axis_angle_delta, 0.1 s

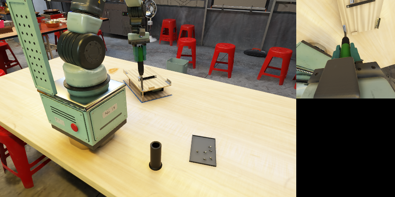R 357 -15 239, -9 -11 -99, 85 -53 -2, 30. Camera -430 -567 579, 72 46 -51, 54 -84 -1

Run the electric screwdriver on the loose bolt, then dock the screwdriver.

position: -0.3 0.0 -1.0; rotation: -0.47 -0.88 0.02 0.9; gripper: 0.0
